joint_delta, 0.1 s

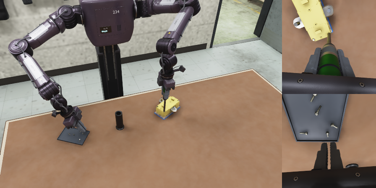R joints 54 62 -77 89 -52 2 45, 498 -269 803, 17 39 -90, -91 42 1, 5. L joints 109 34 -123 93 -66 15 58, 519 185 940, 0 -2 -100, 100 0 0, 29. Torso joints 750. Base. Camera 1359 -214 1736, -72 23 -65, 31 95 -1

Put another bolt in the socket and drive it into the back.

R501500500500499500500503 L495503499499506500498471 B500500500
